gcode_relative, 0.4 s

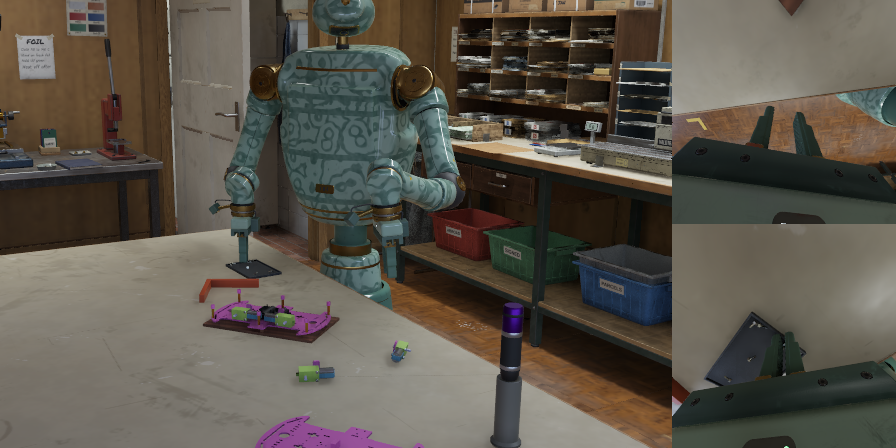R 297 -173 19, 0 0 -100, -90 -43 0, 6. L 472 367 108, -6 6 -100, -79 -62 1, 28. Base. Camera 2063 1158 626, -84 -49 -23, -51 86 1

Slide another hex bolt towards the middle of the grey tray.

T1 G91 G1 X19.6 Y9.5 Z0.7 A0.0 B0.0 C0.0 S7.0
